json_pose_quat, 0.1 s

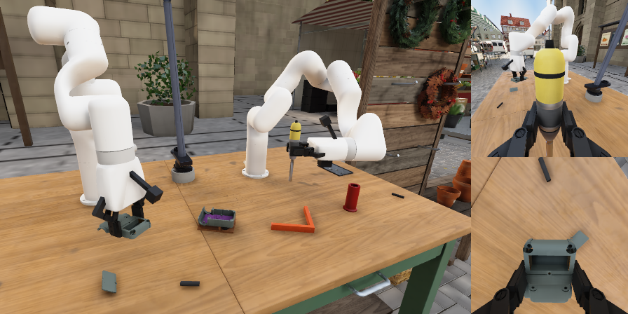R 473 -240 130, 6 3 -100, 67 -74 2, 61. L 420 269 236, -34 -94 0, -94 34 1, 31. Camera 1054 -230 480, -86 39 -33, 41 91 3
{"right": {"position": [0.473, -0.240, 0.130], "rotation": [0.002, -0.933, -0.359, -0.033], "gripper": 0.061}, "left": {"position": [0.420, 0.269, 0.236], "rotation": [0.579, 0.409, -0.578, 0.405], "gripper": 0.031}}

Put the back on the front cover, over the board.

{"right": {"position": [0.451, -0.193, 0.128], "rotation": [0.001, -0.922, -0.387, -0.028], "gripper": 0.051}, "left": {"position": [0.420, 0.270, 0.236], "gripper": 0.000}}
